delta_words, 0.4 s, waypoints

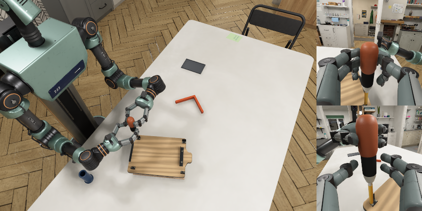R -169 871 461, 76 -1 65, 65 1 -76, 43, tips 0 -30 145, 12 29 146, -12 30 147. L -164 822 469, -50 4 -87, -87 -1 50, 27, tips 0 22 145, 12 -23 146, -12 -23 146. Base. Camera 1088, -4 83 56, 100 5 0

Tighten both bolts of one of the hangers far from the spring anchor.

R down 4 tipaway 0 close 1t500500500i500500500m500500500 L down 4 tipaway 0 close 15t500468484i500527489m500527489 B500500500
